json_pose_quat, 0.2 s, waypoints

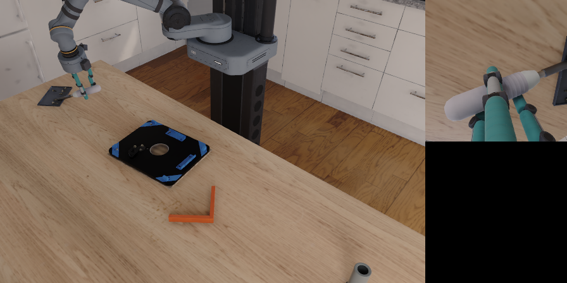R 489 -333 809, -18 -10 -98, 94 -30 -14, 45. Base. Camera 1132 963 1651, -57 -52 -64, -67 74 0
{"arm": {"position": [0.489, -0.333, 0.809], "rotation": [0.014, -0.801, -0.589, 0.101], "gripper": 0.045}, "base": [0.000, 0.000, 0.000]}

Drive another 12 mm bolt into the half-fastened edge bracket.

{"arm": {"position": [0.487, -0.335, 0.811], "rotation": [0.017, -0.794, -0.598, 0.102], "gripper": 0.030}}
